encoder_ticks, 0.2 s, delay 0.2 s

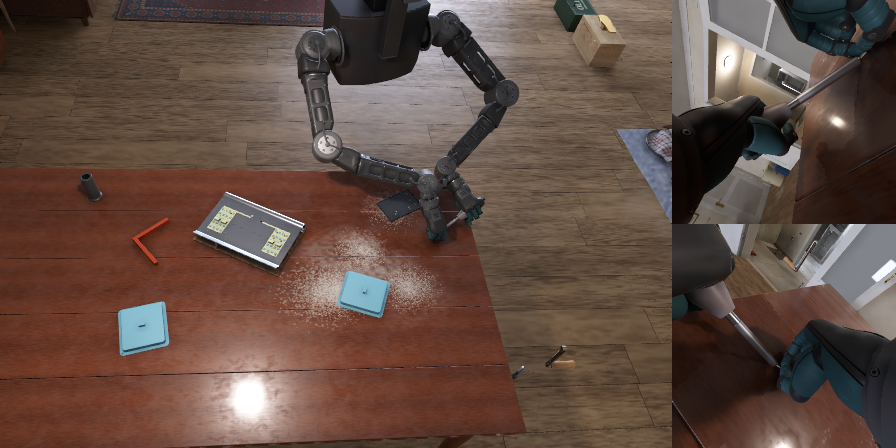R joints 54 12 -78 74 21 -64 66, 603 27 -5, 1 1 -100, 100 7 1, 0, tips 17 41 106, 20 50 107, 6 45 63, -10 43 56. L joints 54 38 -95 96 -21 -73 80, 607 190 24, 53 42 -74, -84 21 -50, 0, tips 36 -63 103, 19 -35 70, 5 -33 70, -9 -31 65. Torso joints 403. Base. Camera 1385 -774 1419, -53 28 -80, 36 93 8
2658,2183,1158,2887,2288,1316,2802,0,17,41,106,20,50,107,6,45,63,-10,43,56,2665,2479,962,3137,1804,1215,2964,0,36,-63,103,19,-35,70,5,-33,70,-9,-31,65,403,0,0,2048

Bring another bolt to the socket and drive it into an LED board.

2656,2180,1156,2882,2287,1317,2802,0,21,62,91,24,32,93,6,45,62,-10,43,57,2666,2479,962,3139,1804,1211,2956,0,35,-64,102,21,-43,55,5,-47,60,-11,-43,52,402,0,0,2048
